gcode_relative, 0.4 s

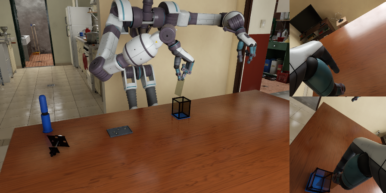R 640 -30 233, 0 -10 -100, 19 98 -10, 0, tips 22 48 153, 25 63 155, 9 56 79. L 618 439 294, 0 0 -100, -98 -18 0, 19, tips 21 -31 153, 23 -85 155, 8 -54 93. Base. Camera 1623 -660 522, -87 36 -33, 38 92 0

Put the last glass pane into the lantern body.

T1 G91 G1 X0.1 Y0.2 Z-8.0 A0.5 B-0.2 C0.0 S0.0
T2 G91 G1 X0.0 Y0.0 Z0.0 A0.0 B0.0 C0.0 S18.2
